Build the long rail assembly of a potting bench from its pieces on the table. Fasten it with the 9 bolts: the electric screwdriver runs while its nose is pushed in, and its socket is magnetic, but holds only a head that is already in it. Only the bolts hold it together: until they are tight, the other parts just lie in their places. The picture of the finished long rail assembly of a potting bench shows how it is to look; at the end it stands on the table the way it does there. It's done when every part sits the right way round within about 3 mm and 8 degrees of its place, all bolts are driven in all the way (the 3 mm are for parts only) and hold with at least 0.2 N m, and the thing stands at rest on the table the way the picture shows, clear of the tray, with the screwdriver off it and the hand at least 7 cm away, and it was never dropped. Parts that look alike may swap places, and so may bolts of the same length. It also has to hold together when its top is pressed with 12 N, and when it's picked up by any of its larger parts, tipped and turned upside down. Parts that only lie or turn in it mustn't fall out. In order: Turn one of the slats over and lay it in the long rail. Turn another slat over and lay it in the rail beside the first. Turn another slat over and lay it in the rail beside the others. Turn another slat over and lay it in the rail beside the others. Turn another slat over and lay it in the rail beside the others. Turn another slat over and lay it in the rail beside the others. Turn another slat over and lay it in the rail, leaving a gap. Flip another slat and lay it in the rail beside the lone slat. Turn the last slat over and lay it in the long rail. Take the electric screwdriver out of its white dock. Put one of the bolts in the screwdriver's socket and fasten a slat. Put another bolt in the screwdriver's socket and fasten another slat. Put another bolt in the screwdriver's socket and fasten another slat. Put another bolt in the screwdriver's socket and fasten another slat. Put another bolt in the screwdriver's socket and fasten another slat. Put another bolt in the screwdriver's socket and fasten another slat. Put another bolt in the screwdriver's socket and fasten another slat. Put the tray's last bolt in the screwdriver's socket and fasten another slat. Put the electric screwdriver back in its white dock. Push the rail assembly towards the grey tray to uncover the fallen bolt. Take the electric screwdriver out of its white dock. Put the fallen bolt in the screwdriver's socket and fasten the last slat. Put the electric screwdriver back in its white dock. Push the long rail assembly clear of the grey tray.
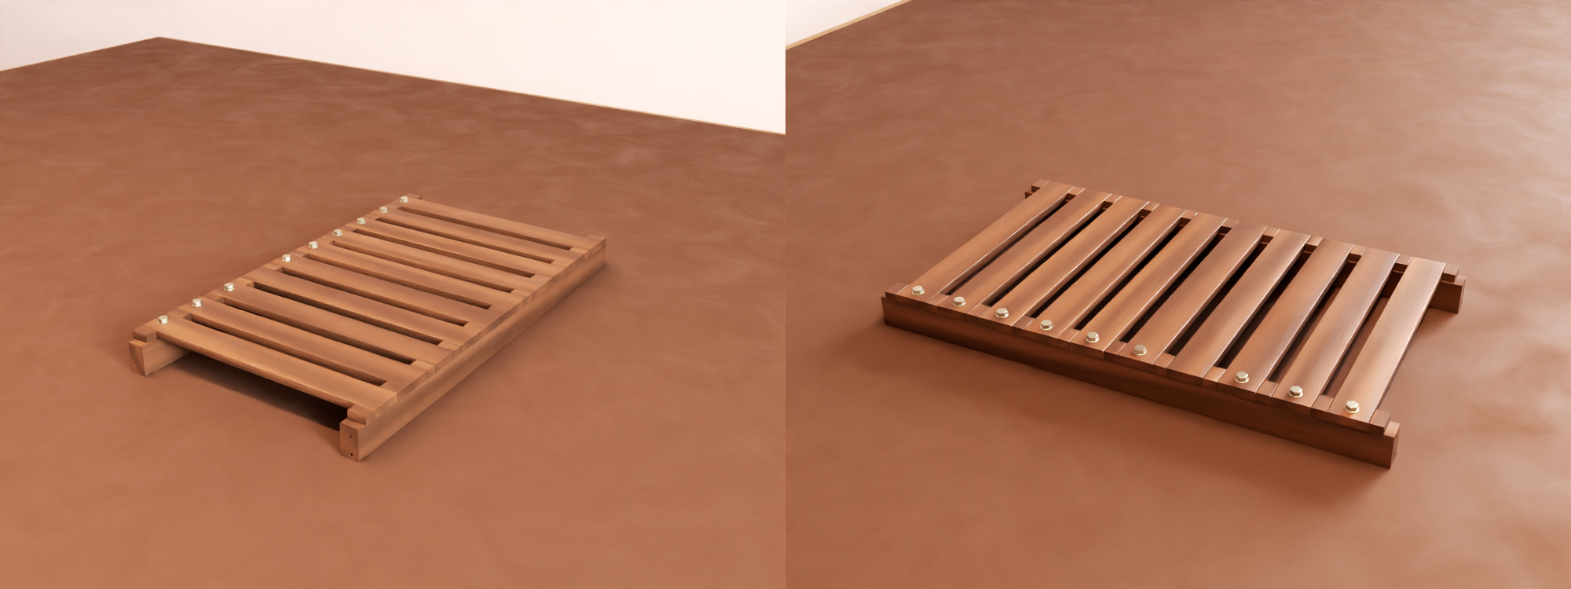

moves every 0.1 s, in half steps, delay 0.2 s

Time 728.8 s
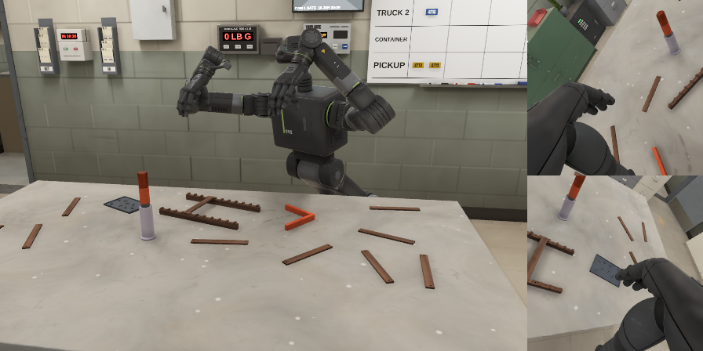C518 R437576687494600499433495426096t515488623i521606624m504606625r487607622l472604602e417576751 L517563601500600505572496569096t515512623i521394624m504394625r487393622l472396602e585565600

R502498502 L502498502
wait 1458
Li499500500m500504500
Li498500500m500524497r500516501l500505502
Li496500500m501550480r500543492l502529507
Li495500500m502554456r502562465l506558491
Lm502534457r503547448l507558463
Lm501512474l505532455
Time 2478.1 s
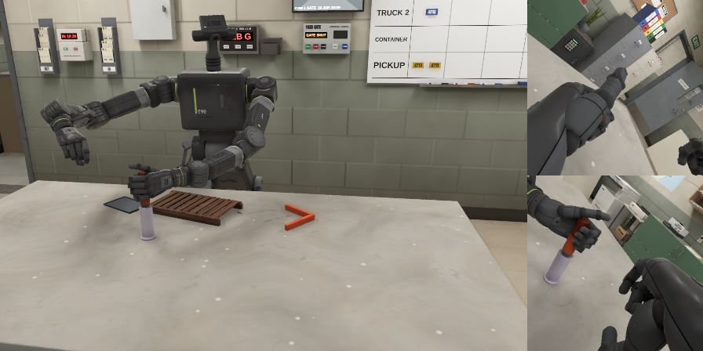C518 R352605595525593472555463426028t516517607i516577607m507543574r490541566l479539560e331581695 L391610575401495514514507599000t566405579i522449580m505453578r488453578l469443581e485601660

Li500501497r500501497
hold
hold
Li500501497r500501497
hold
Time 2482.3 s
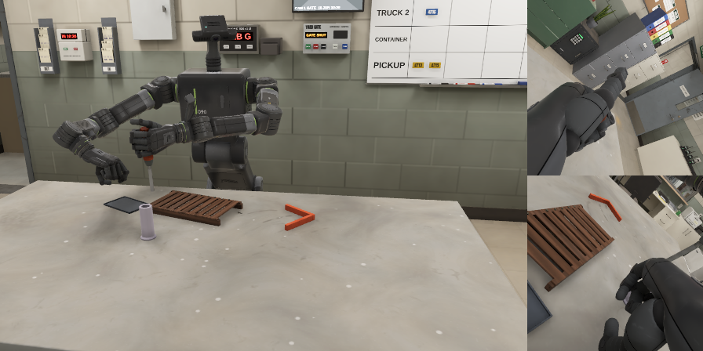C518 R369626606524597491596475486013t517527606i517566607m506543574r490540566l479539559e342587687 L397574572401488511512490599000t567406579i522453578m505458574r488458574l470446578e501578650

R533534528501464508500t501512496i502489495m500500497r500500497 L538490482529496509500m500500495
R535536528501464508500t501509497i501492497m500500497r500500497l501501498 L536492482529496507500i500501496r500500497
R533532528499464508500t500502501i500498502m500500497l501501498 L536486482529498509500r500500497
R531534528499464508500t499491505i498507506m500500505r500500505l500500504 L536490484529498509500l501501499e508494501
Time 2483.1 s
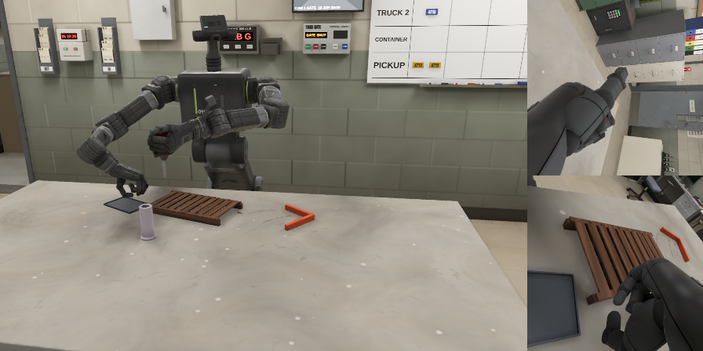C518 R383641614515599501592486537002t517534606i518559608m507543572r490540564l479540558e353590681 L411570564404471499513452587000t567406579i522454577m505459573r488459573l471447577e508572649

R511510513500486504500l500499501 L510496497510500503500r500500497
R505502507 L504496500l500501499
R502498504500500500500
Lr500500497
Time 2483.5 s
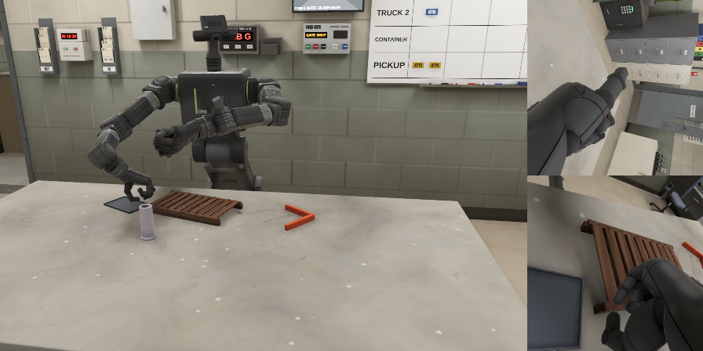C518 R387645616511599502586489550003t518534607i518560608m507543574r490540566l479539560e357592679 L415568562405468494514444581000t567406579i522454577m505459572r488459572l471448577e510570649

hold
Ll500501499
Li500501496r500500497
B500500501
B500501509
L502496504r500500497 B501502522
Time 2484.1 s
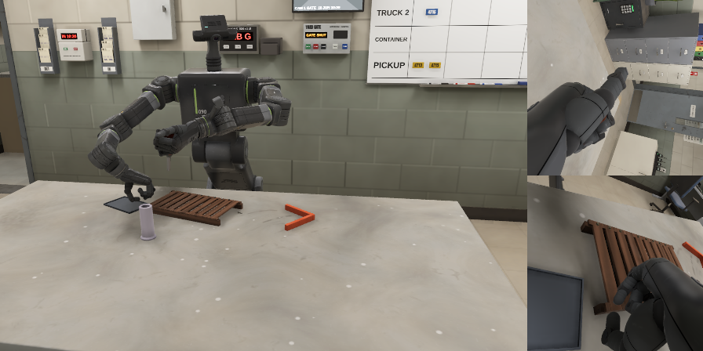C518 R387645616512599503586489550003t518534607i518560608m507543574r490540566l479539559e357592680 L415568562405468495514444581000t567406579i522454577m505459572r488460572l471449577e510570649

R502496502 B501504536
B501505549
Ll500501499 B501506560
B501507568
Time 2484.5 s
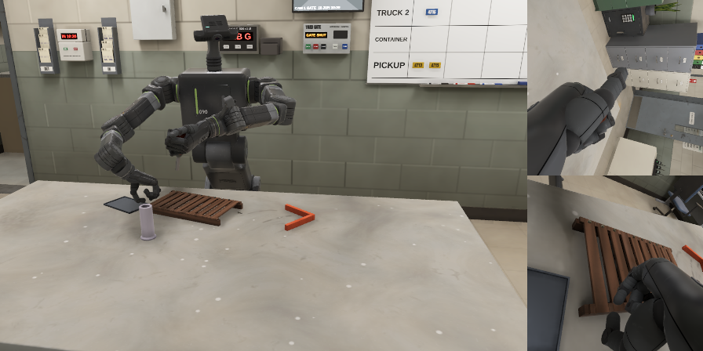C518 R395645613512599503583488555003t518534607i518560608m507543574r490540566l479539559e361592674 L426568560406468489509444582000t567406579i522454576m505460572r488460572l471449577e516570653

Lr500500497 B501507572
Li501500496 B502507574
B502507574
B501507570
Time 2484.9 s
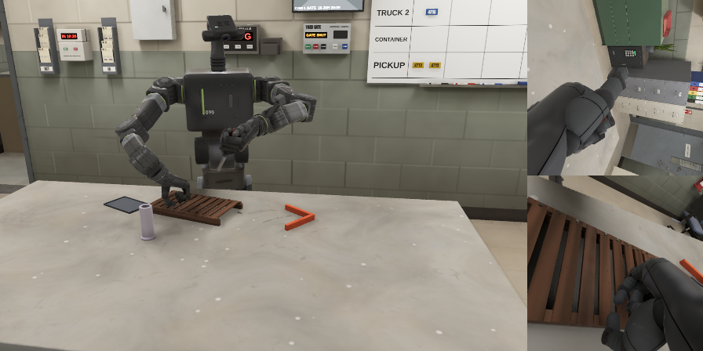C518 R426645604511599506571489570003t518534607i518560608m507543574r490540566l479539559e380592658 L466568559410468471493444582000t567406579i522455576m505460572r488460572l470449577e536570667

B501506561
B501505552
B501504539
B501503526
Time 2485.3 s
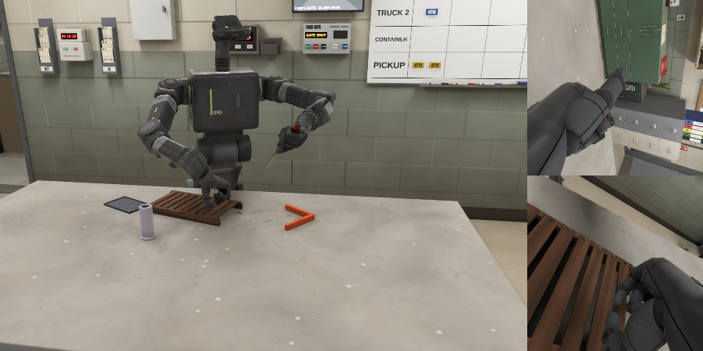C518 R459645602509599508555489583003t518534607i518560608m507543574r490540566l479539559e403592645 L508568566418468453476444579000t567406579i522455576m505460572r488460571l470449577e554570686

B500501511
hold
hold
hold
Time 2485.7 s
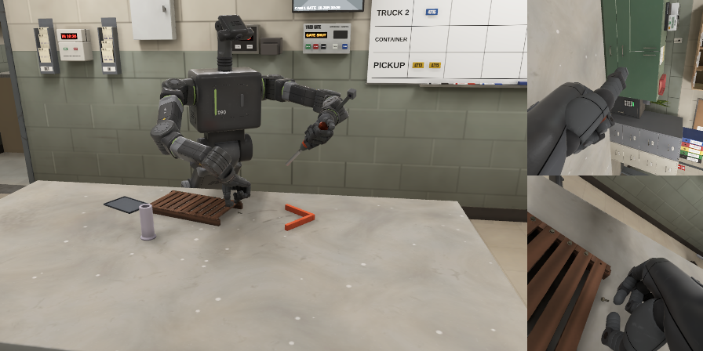C518 R472645603508599508548489587003t518534607i518560608m507543574r490540566l479539559e413592641 L524568571422468446470444577000t567406579i522455576m505460572r488460571l470449577e560570695

hold
hold
hold
hold
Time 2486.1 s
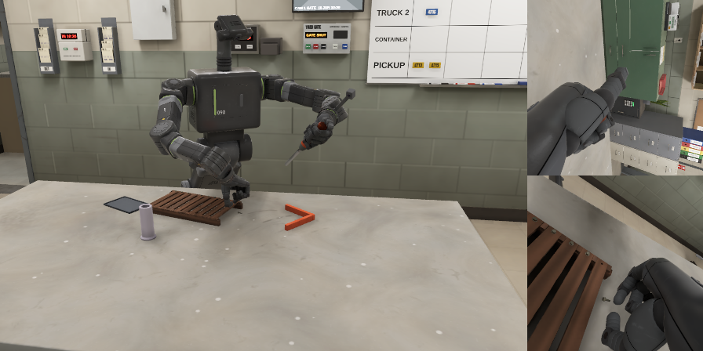C518 R471645603509599508548489587003t518534607i518560608m507543574r490540566l479539559e413592641 L523568571422468446470444577000t567406579i522455576m505460572r488460571l470449577e559570695

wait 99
R500498504
R501502506
R503504508
R505504509
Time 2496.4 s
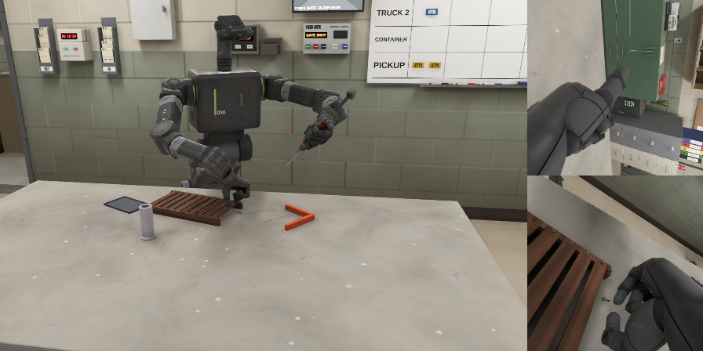C518 R472645603509599508548489587003t518534607i518560608m507543574r490540566l479539559e413592641 L523568571422468446470444577000t567406579i522455576m505460572r488460571l470449577e559570695

R505504509
R505506511
R505506511
R505506509
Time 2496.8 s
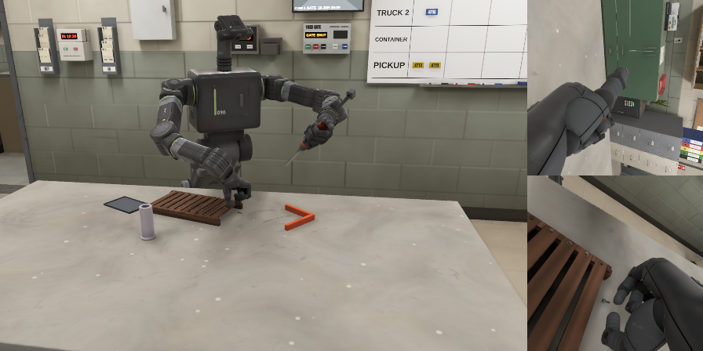C518 R473646604509599508548489587003t518534607i518560608m507543574r490540566l479539559e413593642 L523568571422468446470444577000t567406579i522455576m505460572r488460571l470449577e559570695

R505506509
R503506508
R503506508
R503506508
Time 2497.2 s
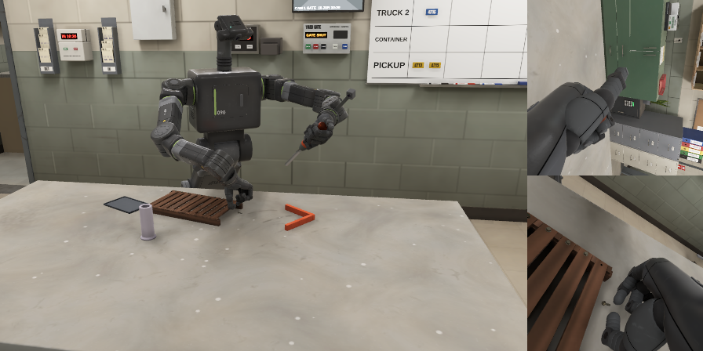C518 R474648606508599508548489587003t518534607i518560608m507543574r490540566l479539559e413594642 L523568571422468446470444577000t567406579i522455576m505460572r488460571l470449577e559570695

R503506508
R503506508500498500500
R505506509
R505506509
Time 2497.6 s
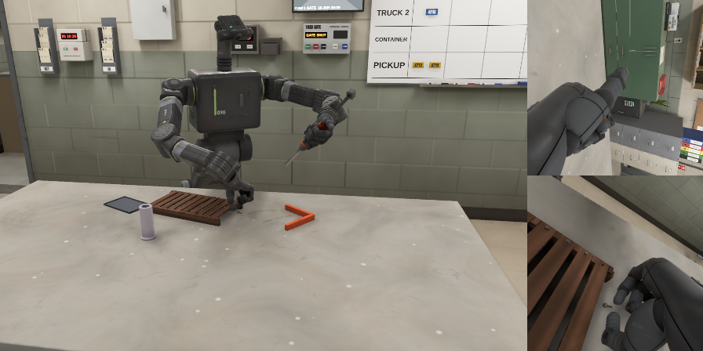C518 R475650607509599508548489587003t518534607i518560608m507543574r490540566l479539559e413595643 L523568571422468446470444577000t567406579i522455576m505460572r488460571l470449577e559570695

R503506510
R503506510
R501506508
R502508504
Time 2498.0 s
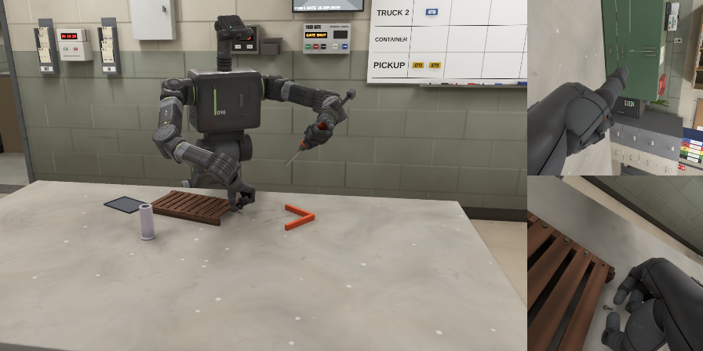C518 R476652608508599508547489587003t518534607i518560608m507543574r490540566l479539559e414596643 L523568571422468446470444577000t567406579i522455576m505460572r488460571l470449577e559570695

R502510502
R500510502
R500508504
hold
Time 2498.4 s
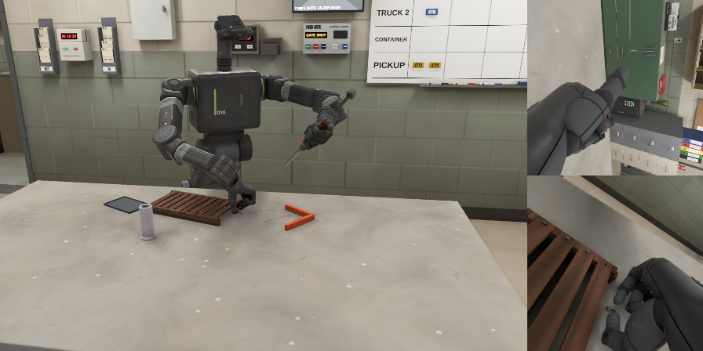C518 R476654609508599509547488587003t518534607i518560608m507543574r490540566l479539559e414597644 L523568571422468446470444577000t567406579i522455576m505460572r488460571l470449577e559570695

hold
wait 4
R500500502
hold
R500500504
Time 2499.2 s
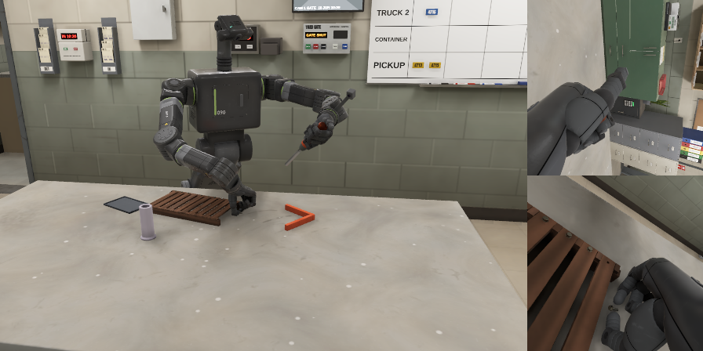C518 R476655609508599508547489587003t518534607i518560608m507543574r490540566l479539559e415598644 L523568571422468446470444577000t567406579i522455576m505460572r488460571l470449577e559570695

R498500504
R498502502
Rt500503500i500496500
Rt500505500i501495500
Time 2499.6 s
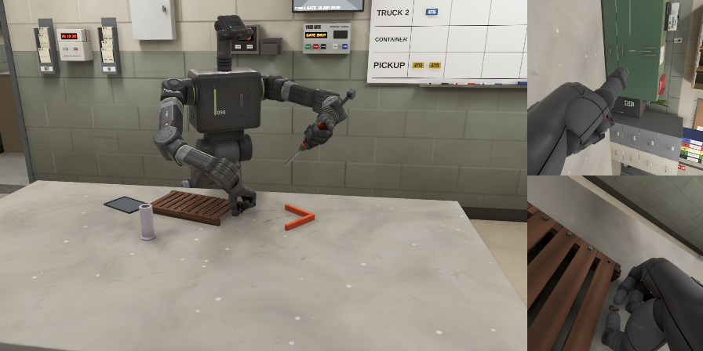C518 R476656609508599508547489587003t518534607i518560608m507543574r490540566l479539559e415598644 L523568571422468446470444577000t567406579i522455576m505460572r488460571l470449577e559570695

Rt500504500i501495500
Ri501495500
Rt500501500i500498500
R498500502t500498499i500499499
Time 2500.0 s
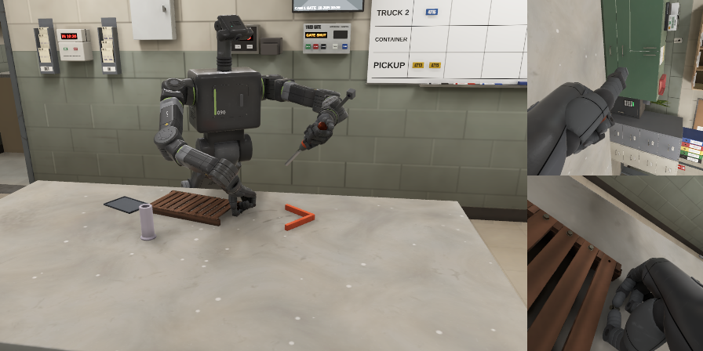C518 R476656609508599508547489587000t518538606i519555608m507543574r490540566l479539559e415598644 L523568571422468446470444577000t567406579i522455576m505460572r488460571l470449577e559570695

Rt500501498i500498498m500500498r500500498l500501498
Rt501502498i501497498m500500497r500500497l501500497
Rt501503499i501496499m500500497l501500497
R500500504m500500497r500500497l501500497
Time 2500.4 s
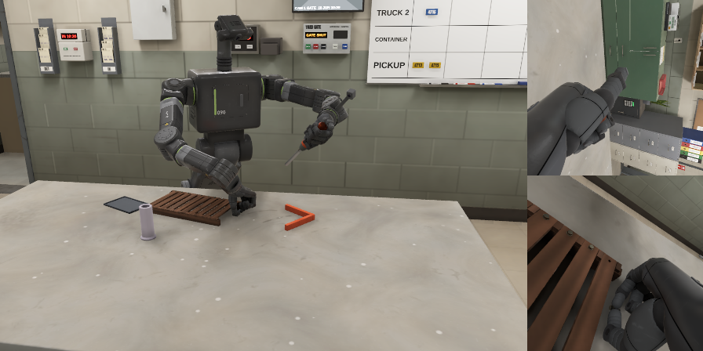C518 R476656609508599508547489587000t517537605i519553607m507543573r490540565l479539558e415598644 L523568571422468446470444577000t567406579i522455576m505460572r488460571l470449577e559570695

Rt500502500i500498500m500500497r500500497
Rm500500497r500500497l500500498
Rm500500497r500500497l500501498
Rm500500497r500501498
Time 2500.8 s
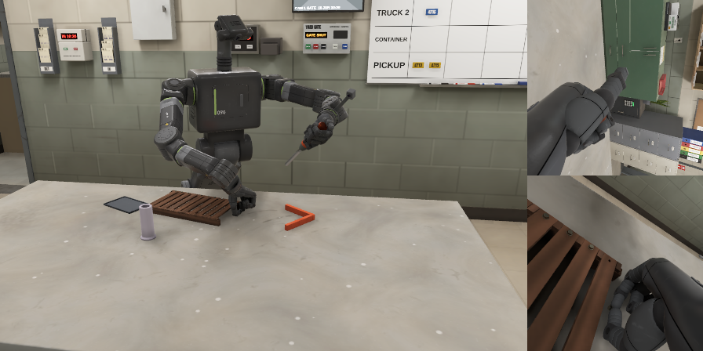C518 R476656609508599508547489587000t518538605i520552607m507543569r490540562l480539555e415598644 L523568571422468446470444577000t567406579i522455576m505460572r488460571l470449577e559570695

Rm500501498l500501499
Rr499501499
Ri500498499r499501499
hold
hold
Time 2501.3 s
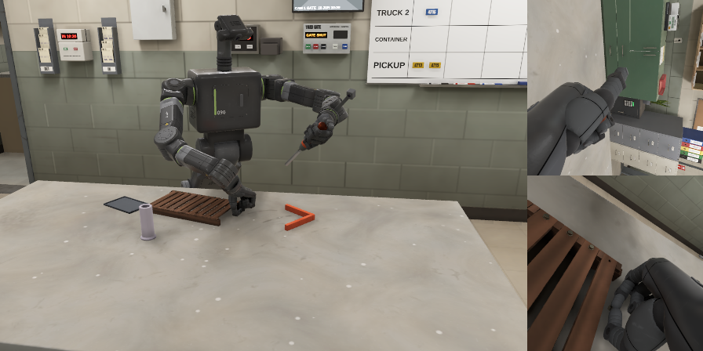C518 R476656609508599508547489587000t517538605i520552607m507544565r490541559l479540553e415598644 L523568571422468446470444577000t567406579i522455576m505460572r488460571l470449577e559570695

hold
hold
Re529548530
hold
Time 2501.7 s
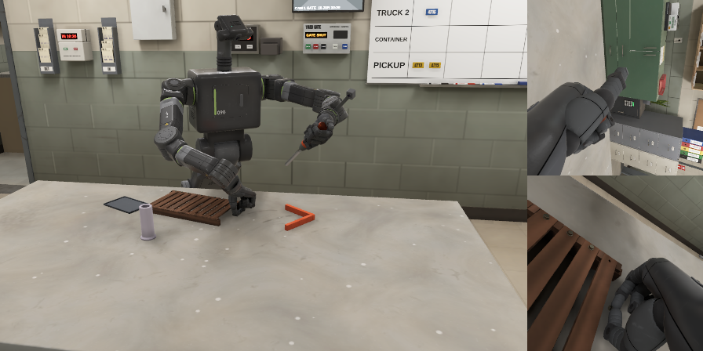C518 R476656609508599508547489587000t517538605i519552607m507544565r490541558l479541553e415598644 L523568571422468446470444577000t567406579i522455576m505460572r488460571l470449577e559570695

R498500504t501503499
Ri500497499
hold
hold
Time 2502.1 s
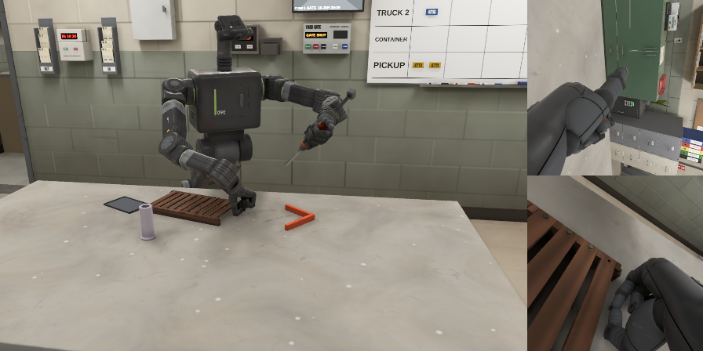C518 R477656609509599509547488587000t517539605i519552607m507544565r490541558l479541553e418604648 L523568571422468446470444577000t567406579i522455576m505460572r488460571l470449577e559570695

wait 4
Rt501502500
R498498502
R498496502
R498494502
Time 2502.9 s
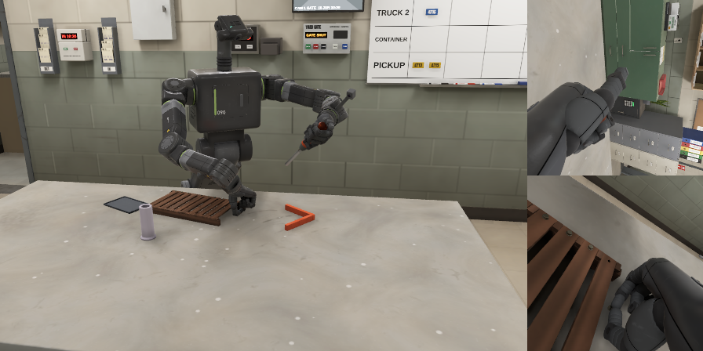C518 R477656609508599508547489588000t517539605i519552608m507544565r490541558l479541553e418604648 L523568571422468446470444577000t567406579i522455576m505460572r488460571l470449577e559570695

R498490502t501503499
R498482502i501496498
R500476504502502500500t501504499
R503472506506506503500i501496497m500500499r500501499l500501499
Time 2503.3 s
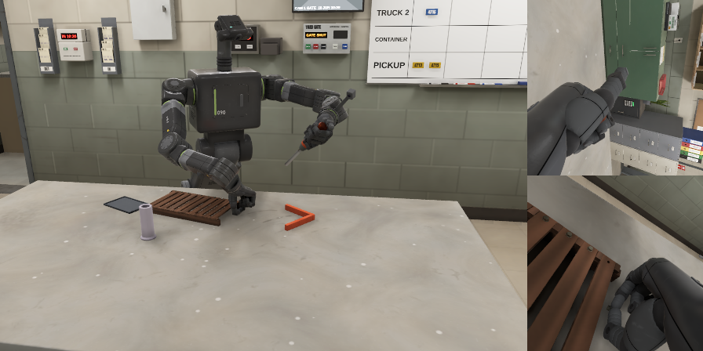C518 R476655609508599508547489587000t518539606i519552608m507544565r490541558l479541553e418604648 L523568571422468446470444577000t567406579i522455576m505460572r488460571l470449577e559570695

R509466507511512505500i501495497m500500498r500501498
R515452510519516508500t500504498l500501499
R517442512525522511500r500501498e518464484
R516438516527524513500m500501499l500500499e512458481
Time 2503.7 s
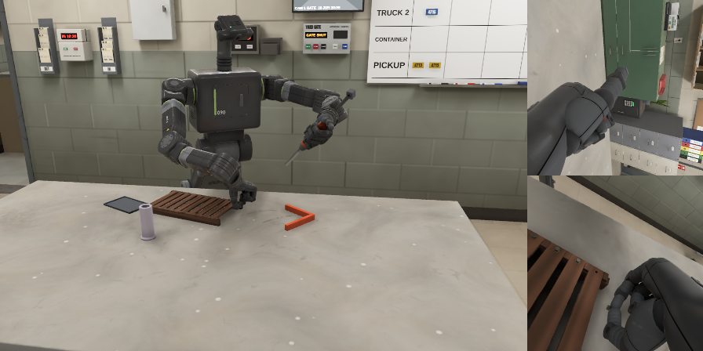C518 R477650610506599514552485584000t518539606i520551608m507544564r490542557l479541552e418603647 L523568571422468446470444577000t567406579i522455576m505460572r488460571l470449577e559570695

R514436514527524513500
R516434514529524511500e514466487
R516436514529524511500
R516438514527524511500e507472491 Lr500500497
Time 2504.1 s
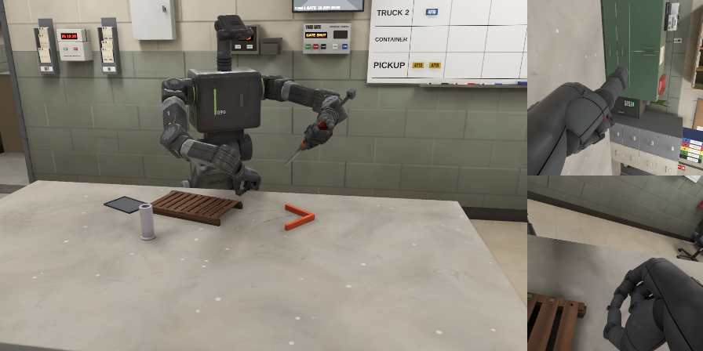C518 R479638614501595532567475570000t518539606i520551608m507545563r490543556l478542551e421596644 L523568571422468446470444577000t567406579i522455576m505460572r488460571l470449577e559570695

R518438516527524511500
R516438516527524511500
R514438516529524511500e499490494
R514438516527524511500 Lm500500495l500501499
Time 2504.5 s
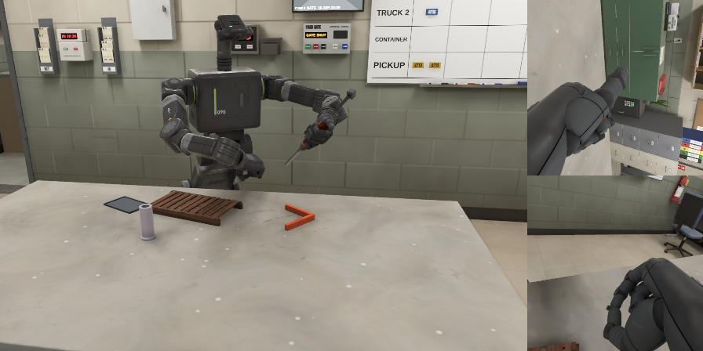C518 R482625618501586550580470551000t518539606i520551608m507545563r490543556l478542551e422590642 L523568571422468446470444577000t567406579i522455576m505460572r488461571l470449577e559570695

R514438514527524513500
R512438516529524511500
R512440516527524511500 Lr500500496
R513444514527524511500 Ll501501499
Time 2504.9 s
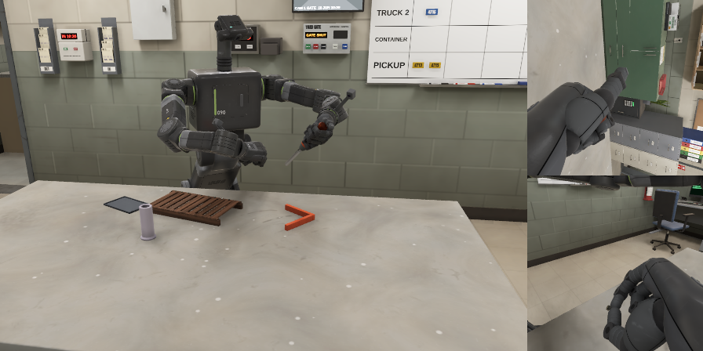C518 R485613622503575566590469530000t518539606i520551608m507545563r490543556l478542551e420589641 L523568571422468446470444577000t567406579i522455576m505460572r488461571l470450576e559570695

R513450512529524511500 Li500500496
R513460510529524513500
R511468507527524513500
R510474503527524511500e480508502 Li500500496m501499495l500501499
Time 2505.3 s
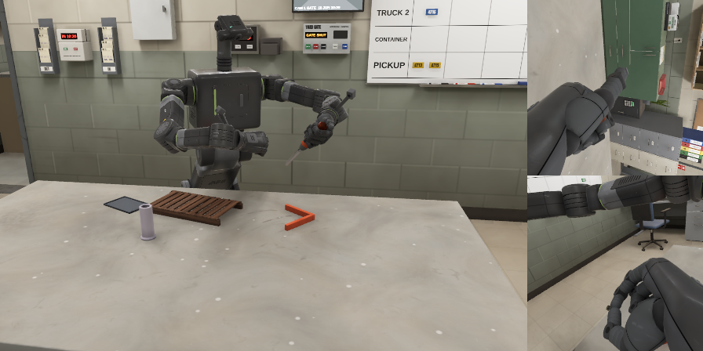C518 R487602627510561579596473508000t518539606i520551608m507545563r490543556l478542551e417591641 L523568571422468446470444577000t567406579i522455576m505460571r488461571l471450576e559570695

R510482501529524511500
R510490501527524511500
R510496501527524511500 Lr500500496
R508502499527524511500
